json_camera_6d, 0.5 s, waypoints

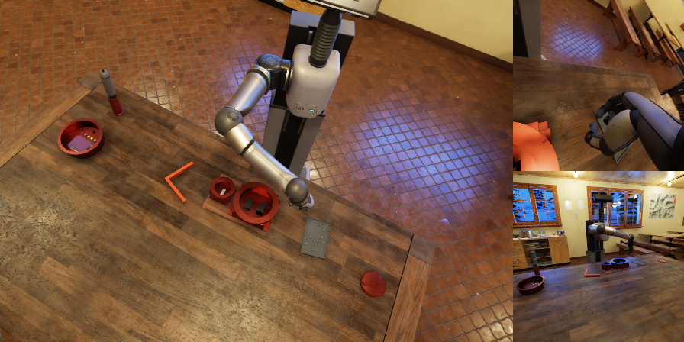R 146 125 1198, -36 44 83, 92 3 39, 4, tips 15 27 91, 15 51 91, 5 36 62, -8 34 55. Base. Camera 1168, 10 -51 -85
{"arm": {"position": [0.146, 0.125, 1.198], "rotation": [-0.145, -0.900, 0.411, 0.922, 0.028, 0.387], "gripper": 0.004, "thumb": [0.015, 0.027, 0.091], "index": [0.015, 0.051, 0.091], "middle": [0.005, 0.036, 0.062], "ring": [-0.008, 0.034, 0.055]}, "base": [0.000, 0.000, 0.000]}

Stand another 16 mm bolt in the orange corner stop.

{"arm": {"position": [0.250, 0.197, 1.236], "rotation": [0.203, -0.826, 0.527, 0.977, 0.207, -0.052], "gripper": 0.004, "thumb": [0.015, 0.027, 0.090], "index": [0.015, 0.052, 0.091], "middle": [0.005, 0.036, 0.062], "ring": [-0.008, 0.034, 0.055]}, "base": [0.000, 0.000, 0.001]}
